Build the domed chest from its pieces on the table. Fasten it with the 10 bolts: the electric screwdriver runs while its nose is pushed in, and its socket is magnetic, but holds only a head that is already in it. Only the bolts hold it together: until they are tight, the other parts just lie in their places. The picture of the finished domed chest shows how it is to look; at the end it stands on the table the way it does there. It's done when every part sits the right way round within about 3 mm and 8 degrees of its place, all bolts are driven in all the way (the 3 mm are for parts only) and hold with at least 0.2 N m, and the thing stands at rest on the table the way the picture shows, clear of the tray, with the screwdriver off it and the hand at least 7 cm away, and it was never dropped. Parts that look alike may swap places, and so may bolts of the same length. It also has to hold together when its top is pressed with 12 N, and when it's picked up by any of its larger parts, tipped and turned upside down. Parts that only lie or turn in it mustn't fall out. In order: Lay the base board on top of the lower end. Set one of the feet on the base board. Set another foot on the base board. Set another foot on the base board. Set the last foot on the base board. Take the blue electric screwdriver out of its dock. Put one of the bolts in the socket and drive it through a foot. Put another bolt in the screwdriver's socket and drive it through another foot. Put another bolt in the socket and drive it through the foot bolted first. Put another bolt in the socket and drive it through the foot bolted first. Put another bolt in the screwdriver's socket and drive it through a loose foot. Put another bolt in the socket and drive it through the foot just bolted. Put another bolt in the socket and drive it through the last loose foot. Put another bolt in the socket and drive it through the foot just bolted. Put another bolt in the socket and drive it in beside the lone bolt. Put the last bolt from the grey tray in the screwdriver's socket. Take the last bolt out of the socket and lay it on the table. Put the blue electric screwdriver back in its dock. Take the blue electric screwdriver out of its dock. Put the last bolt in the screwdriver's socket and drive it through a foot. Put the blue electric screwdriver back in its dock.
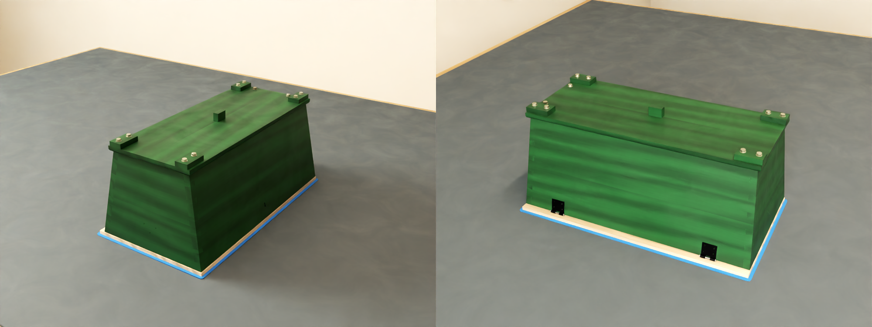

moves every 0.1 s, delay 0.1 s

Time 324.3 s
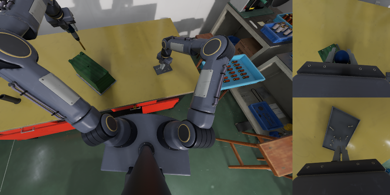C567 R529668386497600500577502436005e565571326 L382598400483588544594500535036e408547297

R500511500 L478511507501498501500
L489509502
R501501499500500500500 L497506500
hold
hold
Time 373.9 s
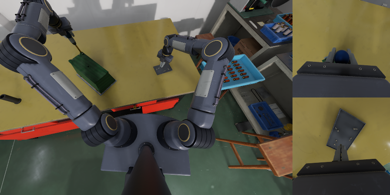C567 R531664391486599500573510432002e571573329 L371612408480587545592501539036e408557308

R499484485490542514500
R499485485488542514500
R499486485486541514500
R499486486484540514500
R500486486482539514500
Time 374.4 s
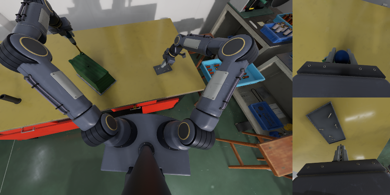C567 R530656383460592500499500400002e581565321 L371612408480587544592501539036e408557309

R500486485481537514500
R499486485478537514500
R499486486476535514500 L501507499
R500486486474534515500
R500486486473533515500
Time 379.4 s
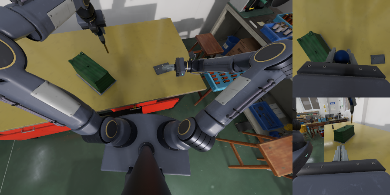C567 R525626355401515504504500600002e597557304 L437593387490588547598500522035e424534285

L552494481500505500500
L551494481500505500500
L550493481500504500500
L551492480500504499500
L550492480500504499500
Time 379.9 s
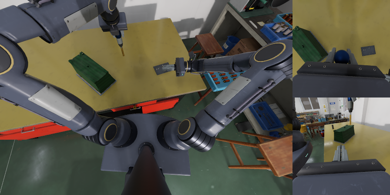C567 R525626355401515504504500600002e597557304 L465590378493588547599500514035e429532283

L550493480500504500500e510501509
L549494481500504500500
L551494481500505500500
L552493481501505500500
L550494482500504500500
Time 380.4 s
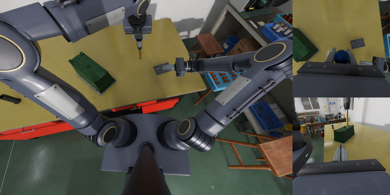C567 R525626355401515504504500600002e597557304 L493587368497588548600500505035e436532287

L549494482500504499500
L547496483501504499500
L544497484501504500500
L537500487500504500500
L526504490
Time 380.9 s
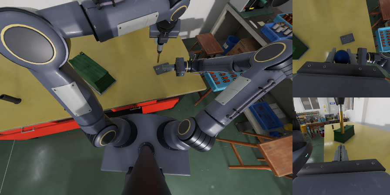C567 R525626355401515504504500600002e597557304 L519585360501587549600500498035e449533293

L514505494
L505503497
L501502498
hold
L499498499500501500500
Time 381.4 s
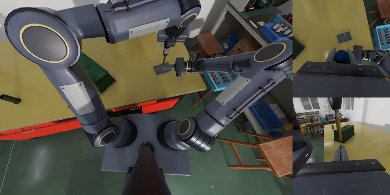C567 R525626355401515504504500600002e597557304 L525587358502587548600500497035e454534295

L498498499
hold
hold
hold
B500503506
B500509518
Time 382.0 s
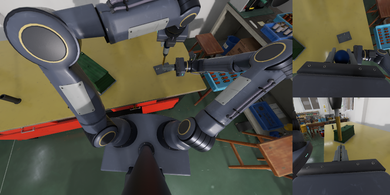C567 R525626355401515504504500600002e597557304 L525587358502588548600500496035e454534295

B499516534
B498522549
R497499499 B497527559
B497531566
B497532568
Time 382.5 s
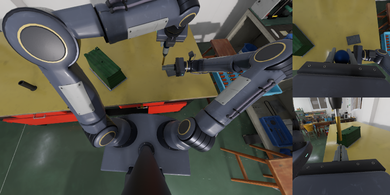C567 R520626357401515503503500600002e592557307 L520587360502588548600500497035e449533296

B497531566
B497527558
B498522547
B499514532
B499507516
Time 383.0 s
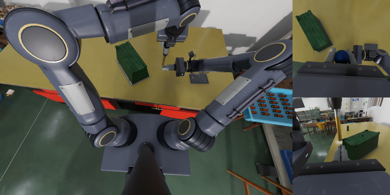C567 R521622356401515504504500600002e593554305 L521584360503588548600499495035e450530297

hold
hold
hold
hold
hold
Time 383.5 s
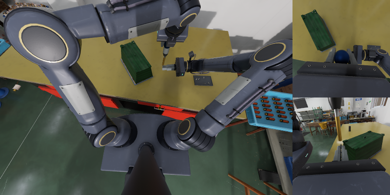C567 R522625358401515505505500600002e594556306 L523587361502588548600500495035e451533299

hold
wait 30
L499499499
L500500499
L500502499
L500503499
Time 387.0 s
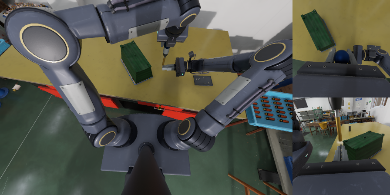C567 R523625358401515505505500600002e594556306 L523587361503588548600500495035e451533299

L499503499
L499503498
L499503499
hold
L499500499
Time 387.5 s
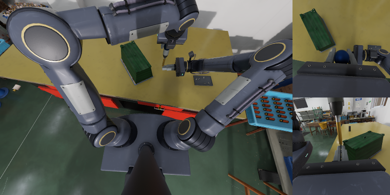C567 R523625358401515505505500600002e594556306 L523590361503588548600500495035e451534299

hold
L499500498
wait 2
L499499498
hold
L499500499
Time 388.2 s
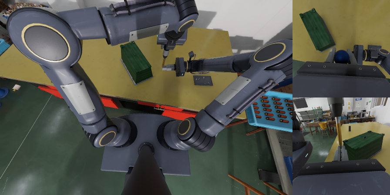C567 R523626358401515505505500600002e594556306 L523590361503587548600500495035e451534299

hold
L498500500
R499498499 L498501499
L498502499
L499502498
L500504498
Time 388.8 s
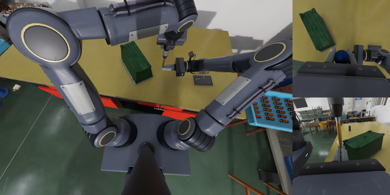C567 R523626358401516505505500600002e594556306 L523591361503588548600500495035e451534299

L500505498
L499505499
L499505499
hold
L499502499
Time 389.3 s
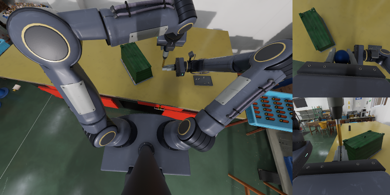C567 R523626358401516505505500600001e593556306 L523592361503587549600500495035e451534299

L499499499
L499498499
L499498499
hold
hold
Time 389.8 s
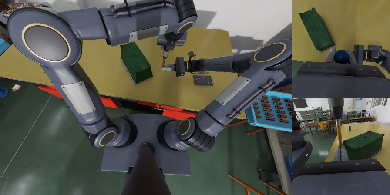C567 R522625358401515505505500600002e594556306 L523591361502588548600500495035e451534299

hold
L499499498
hold
hold
L499499499
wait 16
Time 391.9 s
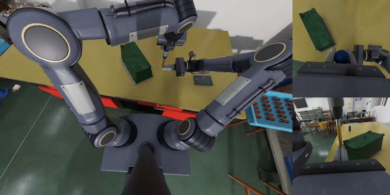C567 R523625358401515505505500600001e594556306 L523591361503587548600500495035e451534299

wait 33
R499499499500500500514
R499499499500500500509
hold
hold
hold
hold
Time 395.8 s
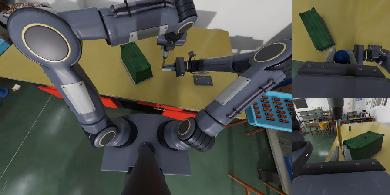C567 R522625358401515505505500600010e594556306 L523592361503588548600500495035e451534299

R502499499
R508498499 L498498499
R518499498499500499500 L494497499500501500500
R531500497497501496500 L486497500500502500500
R540503497494501493500 L476498503500504500500
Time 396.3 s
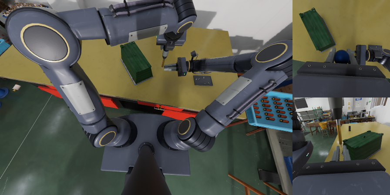C567 R527625357401516504505501600010e594556305 L522591361503588548600500495035e450533299

R545509498490502489500 L464501505500507500500
R547515501487504484500 L456504506500508500500
R548518501485505481500 L452506506500508500500
R549521500483507479500 L451508506500508500500
R548523500484509478500 L454512505499508500500
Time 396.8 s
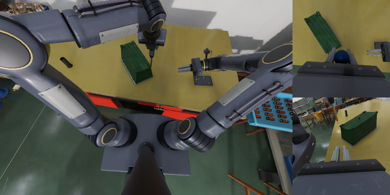C567 R552631357408540505513519597010e595553300 L503593364508588548598500482035e434532291

R551524501484510477500 L458516505500508500500
R552524501484511477500 L467518503500506500500
R551523500485513477500 L478516501500504500500
R549522499487514477500 L489511500
R549522499489514477500 L496507499
